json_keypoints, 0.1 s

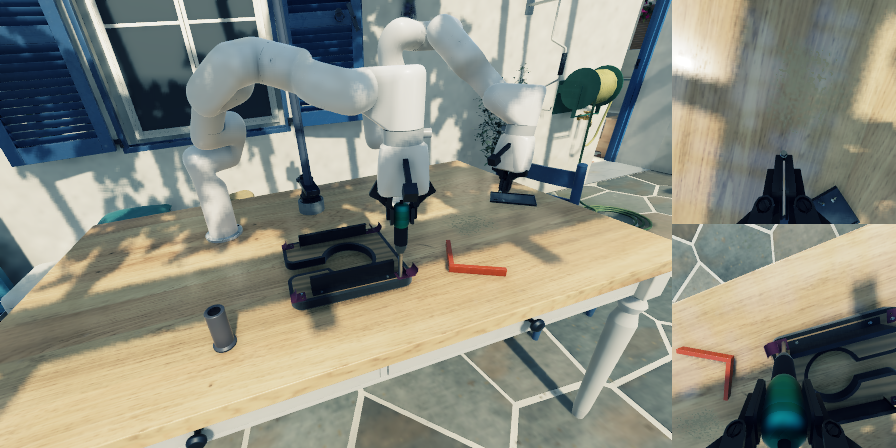R 542 100 200, 0 0 -100, -33 -94 0, 36. L 368 549 125, 4 -14 -99, -97 -24 0, 2. Camera 1072 -184 487, -86 22 -46, 29 95 -8
{"right": {"points": [542.0, 100.2, 320.0, 551.2, 126.7, 200.0, 532.6, 73.7, 200.0]}, "left": {"points": [363.7, 565.7, 243.3, 357.5, 546.6, 124.5, 378.7, 552.0, 124.5]}}

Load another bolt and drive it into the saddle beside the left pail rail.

{"right": {"points": [541.7, 99.8, 314.1, 544.4, 108.8, 194.1, 537.8, 90.0, 194.2]}, "left": {"points": [389.9, 527.4, 241.7, 387.3, 500.7, 124.3, 406.7, 505.6, 124.5]}}
